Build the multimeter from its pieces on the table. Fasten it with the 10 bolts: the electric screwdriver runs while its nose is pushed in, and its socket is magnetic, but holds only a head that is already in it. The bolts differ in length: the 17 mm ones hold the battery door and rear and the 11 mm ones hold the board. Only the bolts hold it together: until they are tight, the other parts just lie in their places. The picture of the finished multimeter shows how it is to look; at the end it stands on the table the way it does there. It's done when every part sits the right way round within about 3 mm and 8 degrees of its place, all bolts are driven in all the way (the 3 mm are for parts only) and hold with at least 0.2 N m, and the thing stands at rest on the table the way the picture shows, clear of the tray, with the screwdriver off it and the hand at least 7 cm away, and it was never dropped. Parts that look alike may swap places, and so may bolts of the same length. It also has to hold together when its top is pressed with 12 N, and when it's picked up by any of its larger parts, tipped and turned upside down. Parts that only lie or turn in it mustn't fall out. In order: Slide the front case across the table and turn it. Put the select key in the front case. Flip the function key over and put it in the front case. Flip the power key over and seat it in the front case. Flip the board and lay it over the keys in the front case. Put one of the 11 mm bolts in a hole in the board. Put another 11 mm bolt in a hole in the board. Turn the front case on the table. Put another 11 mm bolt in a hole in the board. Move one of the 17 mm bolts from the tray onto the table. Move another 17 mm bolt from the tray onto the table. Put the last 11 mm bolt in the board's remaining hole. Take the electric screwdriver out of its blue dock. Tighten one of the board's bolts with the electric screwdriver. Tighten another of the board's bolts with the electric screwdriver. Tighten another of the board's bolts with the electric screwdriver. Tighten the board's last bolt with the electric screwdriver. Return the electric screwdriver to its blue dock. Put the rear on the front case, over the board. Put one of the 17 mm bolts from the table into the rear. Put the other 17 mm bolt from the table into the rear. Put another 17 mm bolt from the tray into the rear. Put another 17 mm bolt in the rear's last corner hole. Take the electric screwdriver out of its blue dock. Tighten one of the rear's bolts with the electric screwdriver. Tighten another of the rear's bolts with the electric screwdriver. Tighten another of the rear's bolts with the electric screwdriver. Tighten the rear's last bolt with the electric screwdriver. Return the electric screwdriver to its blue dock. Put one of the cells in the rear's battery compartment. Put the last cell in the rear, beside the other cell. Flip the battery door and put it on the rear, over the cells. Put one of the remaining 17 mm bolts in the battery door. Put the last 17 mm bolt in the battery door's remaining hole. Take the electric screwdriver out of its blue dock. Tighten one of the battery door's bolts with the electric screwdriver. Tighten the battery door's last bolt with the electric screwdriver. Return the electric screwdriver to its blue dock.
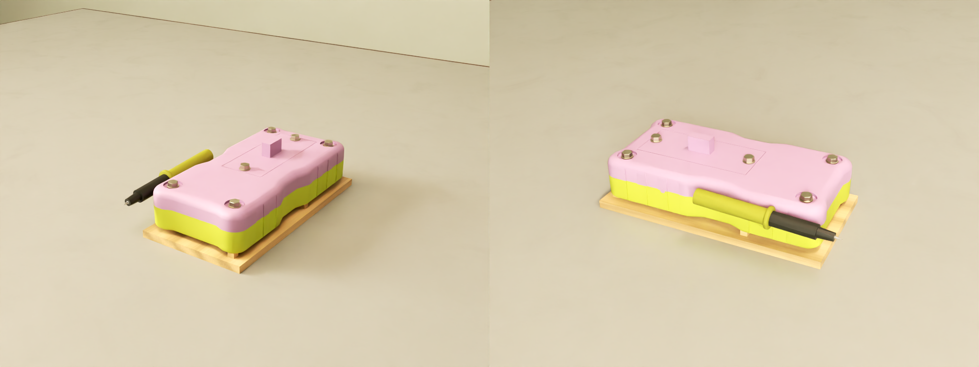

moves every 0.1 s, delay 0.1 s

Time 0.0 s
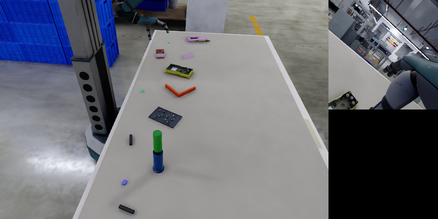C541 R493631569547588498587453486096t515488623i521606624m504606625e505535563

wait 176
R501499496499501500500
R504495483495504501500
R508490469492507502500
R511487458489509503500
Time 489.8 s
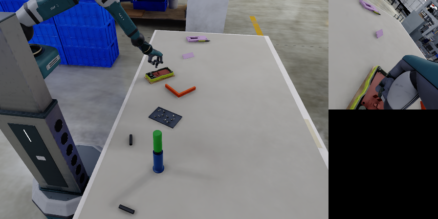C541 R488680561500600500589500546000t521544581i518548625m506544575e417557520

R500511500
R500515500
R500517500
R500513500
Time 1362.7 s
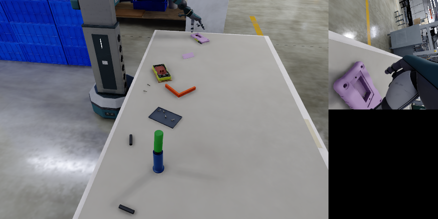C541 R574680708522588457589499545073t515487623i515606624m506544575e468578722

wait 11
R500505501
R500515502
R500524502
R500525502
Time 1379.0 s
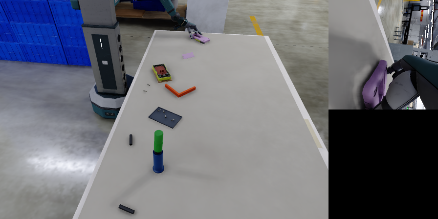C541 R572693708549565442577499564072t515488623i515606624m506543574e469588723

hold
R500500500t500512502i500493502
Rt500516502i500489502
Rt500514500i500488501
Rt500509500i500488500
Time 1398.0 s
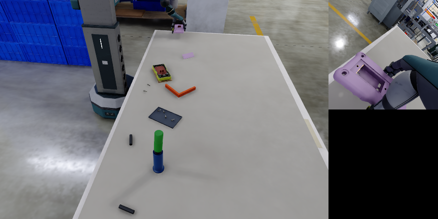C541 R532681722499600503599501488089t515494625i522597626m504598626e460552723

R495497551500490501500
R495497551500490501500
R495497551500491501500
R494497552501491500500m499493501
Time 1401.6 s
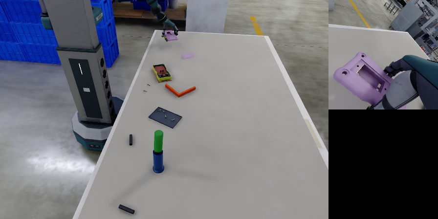C541 R512678678496600502597503524089t515494625i521597626m504597626e442550654

B422500500
B423500500
B425500500
B426500500
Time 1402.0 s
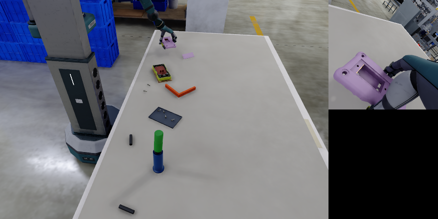C541 R507678642496600502597503524089t515493625i521597626m504597626e437550622

B428500500
B430500500
B433500500
B436500500
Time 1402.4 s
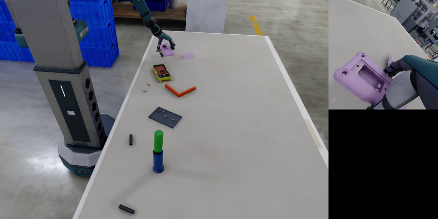C541 R503678613496600502597503524089t515493625i521597626m504597626e433550592

B440500500
B444500500
B448500500
B452500500
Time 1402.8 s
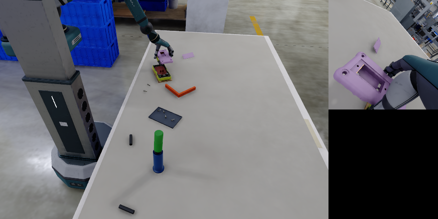C541 R499678589496600502597503524089t515493625i521597626m504597626e429550567

B457500500
B463500500
B468500500
Ri499483502 B473500500
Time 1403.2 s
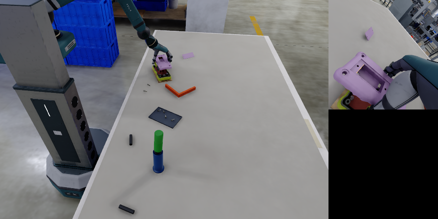C541 R496678572496600502597503524089t515493625i521597626m504597626e426550549

B479500500
B485500500
B490500500
hold
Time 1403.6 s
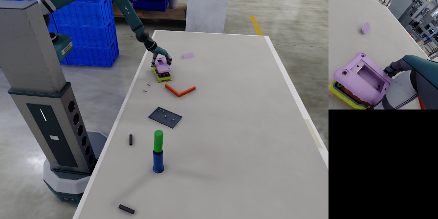C541 R495678564496600502597503524089t515493625i521597626m504597626e425550540

hold
hold
hold
hold
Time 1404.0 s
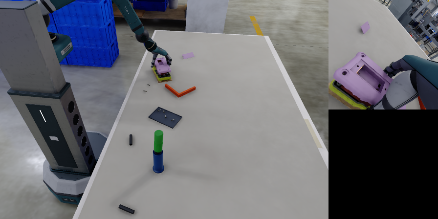C541 R495678563496600502597503524089t515493625i521597626m504597626e425550538

hold
hold
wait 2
Rt500521503
hold
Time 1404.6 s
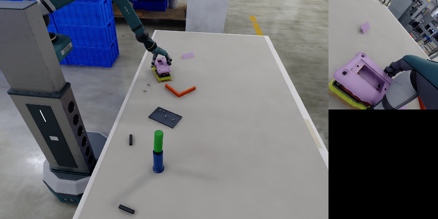C541 R495678563496600502597503524089t515493625i521597626m504597626e425550538

hold
hold
hold
hold
hold
hold
hold
hold
hold
hold
hold
hold
hold
Ri500482502
hold
hold
hold
hold
hold
Rt501521503
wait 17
R500501500
R500508498
R500514496
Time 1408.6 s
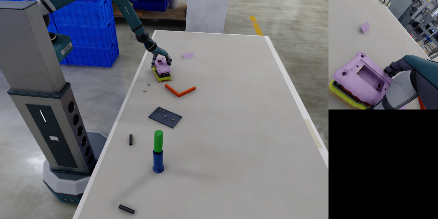C541 R495679563496600502597503524089t515493625i521597626m504597626e425550538

R500511497
hold
hold
hold
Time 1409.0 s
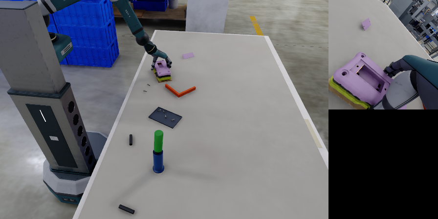C541 R495683562496600502597503524089t515493625i521597626m504597626e426553538

hold
R500501500
hold
R500502500t502521503
R500502500
R501502500
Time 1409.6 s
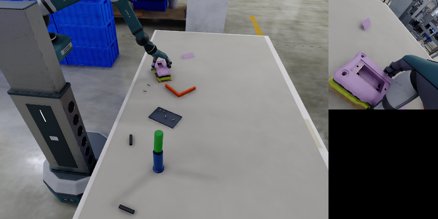C541 R495683562496600502597503524089t515493625i521597626m504597626e426554538

R501501500
R501501500
R500500500t500521503
R499500500
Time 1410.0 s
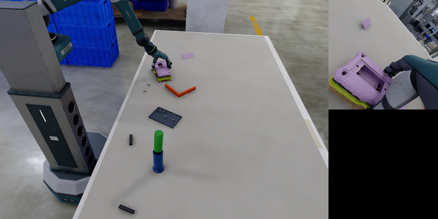C541 R496684562496600502597503524089t515493625i521597626m504596626e427555538

R498500500
hold
R500500500
R500501500
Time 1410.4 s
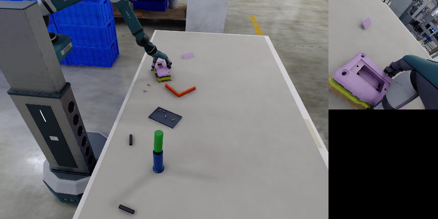C541 R495684562496600502597503524088t515493625i521597626m504596626e427555539

R501501500
hold
R500500500
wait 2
R500500500
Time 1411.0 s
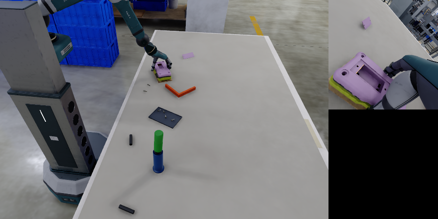C541 R495684562496600502597503524088t515493625i521597626m504596626e427555539

hold
R499501501500499500500
R499502502
R499503502
R499503502
R499503501
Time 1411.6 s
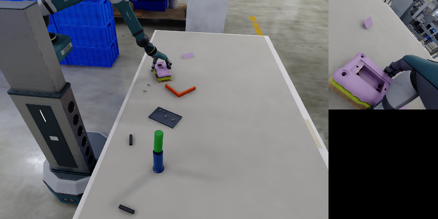C541 R495685563496600502597503524088t515493625i521597626m504596626e427556539

R500503501
hold
R501501501501501500500t502521503
R499501500
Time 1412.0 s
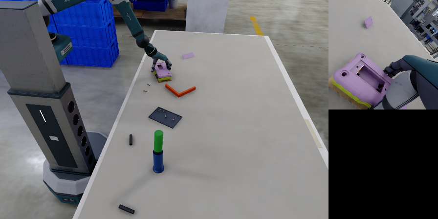C541 R495687563496600502597503524088t514493625i521597626m504596626e428557539

hold
R499501500499499500500t503522503
R499501500498497499500
R500501500
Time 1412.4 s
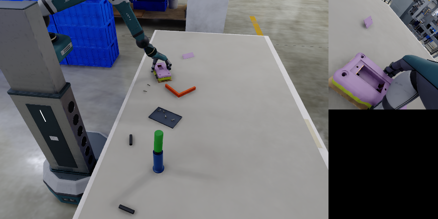C541 R495687563496600502597503524088t514493625i521597626m504596626e428557539

R501501500
R501501500500501501500
R500501500501502501500
hold
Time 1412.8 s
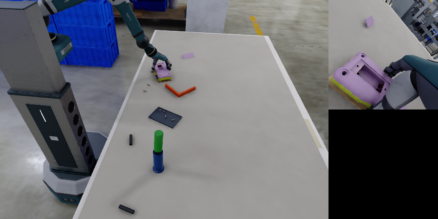C541 R495687563497600501597503526088t515493625i521597626m504596626e428557539

Rt501527503i499485501m500494500
Ri499487500m500495499
hold
hold
Rt500513502i500493501m500497500
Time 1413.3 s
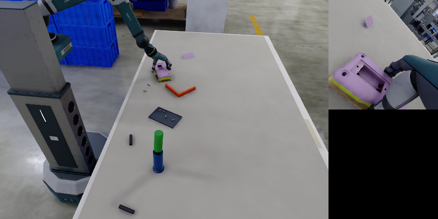C541 R495687563496600502597503524083t515497625i521594626m504595625e428557539

Rt500501500i500499500m500500501
R500500500t500499500i500502501m500502501
Rt500497499i500501501m500503500
Rt500496499i500505500m500510500
Rt500495498i500509497
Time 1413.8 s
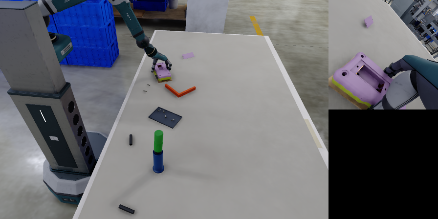C541 R495687563496600502597503524089t515493625i521597627m504598626e428557539

Rt500496499
Rt500497499m500502499
hold
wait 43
R500494499
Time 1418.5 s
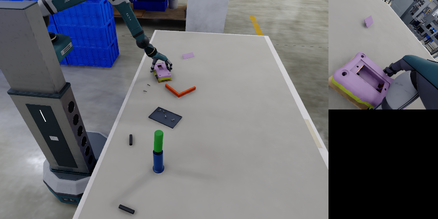C541 R495687563496600502597503524096t515488623i521602625m504606625e428557539

R500481497
R501470495
R501466492499500500500
R502473492
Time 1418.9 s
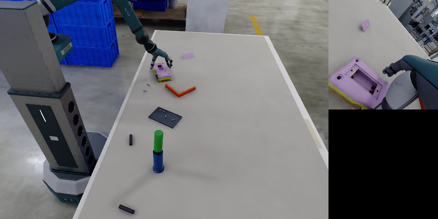C541 R495679561497600501597503524096t515488623i521602625m504606625e426552538

R501486496
R501496499500500500500
hold
hold
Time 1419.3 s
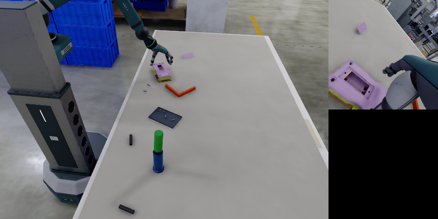C541 R496673560497600501597503524096t515488623i521602625m504606625e423546536

hold
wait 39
Ri499503499m500493500
Ri497503499m500467494
Ri496502499m501445473
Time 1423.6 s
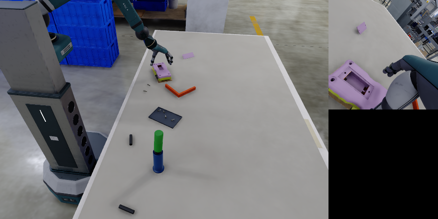C541 R496673560497600501597503524096t515488623i521604625m504605625e423546536

Ri496501499m502450457
Rm501474462
hold
Ri499502499m501498493
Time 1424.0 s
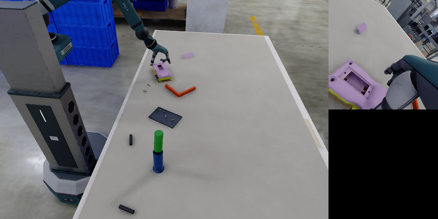C541 R496673560497600501597503524071t515488623i516604625m505545585e423546536

Rm501499494
hold
R499497499t500513501i500492500
R497489495499500500500t500516500i500488501
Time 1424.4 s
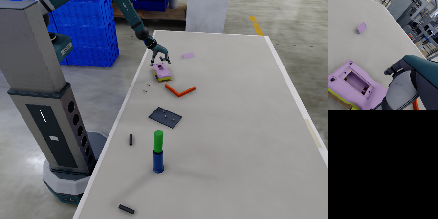C541 R496673560497600501597503524069t515488623i515602625m506543575e423546536

R493483486498500501500t500515496i500489498
R487488473497500502500t500511491i500489490
R483495462496501502500t501512484i501488482
R481500457495501503500t501511487i501490485
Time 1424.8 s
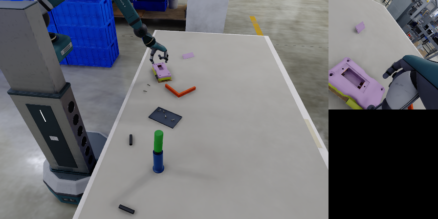C541 R493669554496600498597505524042t515507620i515586622m507543574e420541533

R481500455495501503500t501511491i501491492
R480501455495501503500t501510497i501490499
R482504457496502503500t501512499i501488500
R484516462496502503500i501495500
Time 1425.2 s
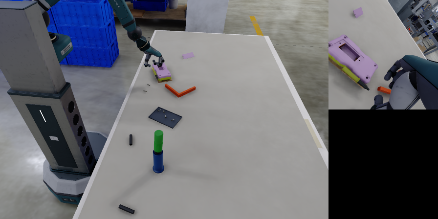C541 R485668538493599492597509522024t517520607i516574608m507543574e418536525

R488528470497501503500i500495500
R494539483t500501500i500497500
R498543492t500495499i501496498
R499539498t500503497i502490496m500500497
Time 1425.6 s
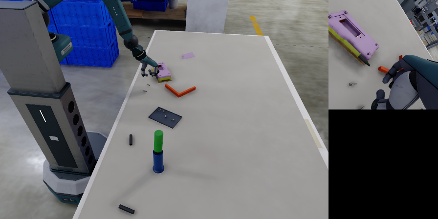C541 R479679524488599488597514520008t517530606i518564608m507543574e423542520

R499529499t501511495i503486493
R499515500i502490495m500500497
Rt500498502i498508504m500500502
Ri498512506m500500503
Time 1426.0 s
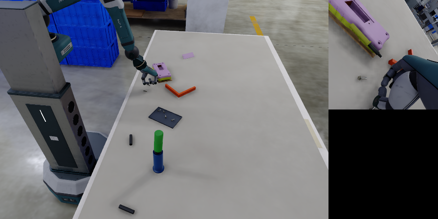C541 R479691524488599488597514519000t518538602i520551602m507543571e428552520

R500499500500500500500
Rt500497502i499503501
Rt500499501
R500500500
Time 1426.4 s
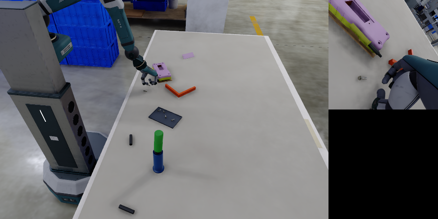C541 R479691524488599488597514519007t518531606i518563608m507543574e428552520

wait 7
R500500501498497497500
R499500503496492494500
R498500505494489491500
R497501505493487489500
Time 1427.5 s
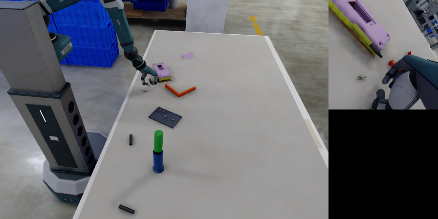C541 R479691524491599486597512522007t518531606i518563608m507543574e428552520

R497501505493487488500
R497502506492487488500
R497502506491487488500
R497502506491487488500
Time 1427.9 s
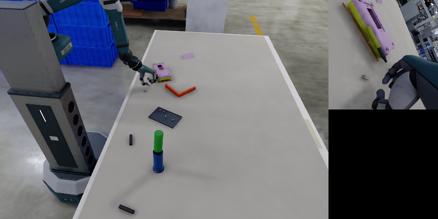C541 R479691526510597476592500539007t518531606i518563608m507543574e429554523

R497501505491488488500
R497502506491488488500
R497502506490488488500
R497502506490489487500
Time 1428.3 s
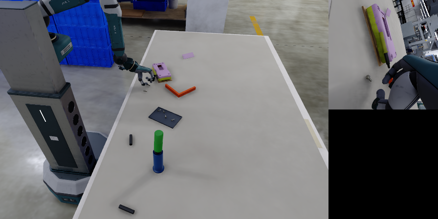C541 R478691528534588466581491557007t518531606i518563608m507543574e431558525

R498501505490490487500
R497502505489490487500
R497503505489490487500
R497503505489491487500
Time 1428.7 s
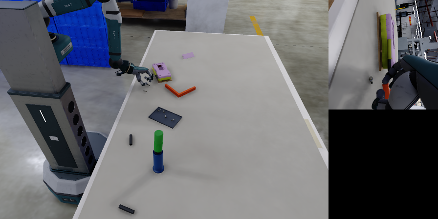C541 R478691530552576461571487569007t518531606i518563608m507543574e433565528

R498503505488492486500t500501500
R498503505488492486500
R498503505488493486500
R498503505488493486500
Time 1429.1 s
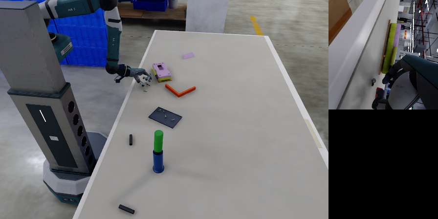C541 R478692532572555457557488581006t518532606i518563608m507543574e435575531

R499507504491495489500
R500511503494497492500
R500510502497498496500
hold
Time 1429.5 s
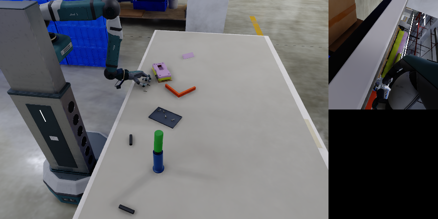C541 R478694533582537457550491586006t518532606i518563608m507543574e436586533

hold
R500499500500500500500
hold
R499500500
hold
